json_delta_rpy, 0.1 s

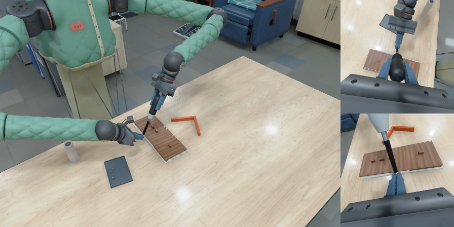R 657 -47 831, -1 75 -66, 100 0 -1, 1. L 658 48 969, -1 -52 -85, -100 2 0, 32. Base. Camera 1422 -450 1693, -61 46 -65, 62 78 -2

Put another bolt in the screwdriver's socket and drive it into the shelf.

{"right": {"grip": 0.15}, "left": {"grip": 0.00}}
